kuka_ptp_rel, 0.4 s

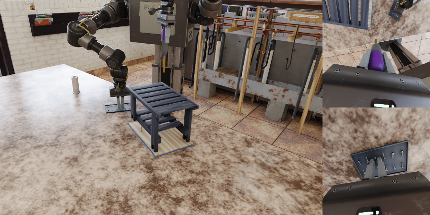R joints 76 13 -117 105 -64 -21 -36, 392 -109 15, 0 0 -100, 60 -80 0, 9. L joints 130 20 -94 141 -65 30 -8, 320 117 397, 0 -1 -100, -71 -71 0, 33. Torso joints 782. Base. Camera 1478 518 624, -85 -30 -44, -35 94 3

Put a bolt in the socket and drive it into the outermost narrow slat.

R: PTP_REL {A1 0.03, A2 0.03, A3 0.02, A4 -0.09, A5 0.03, A6 0.08, A7 -0.12}
R: GRIP(0.2)
L: PTP_REL {A1 0.01, A2 0.00, A3 -0.01, A4 -0.05, A5 -0.02, A6 0.02, A7 -0.05}
L: GRIP(0.0)
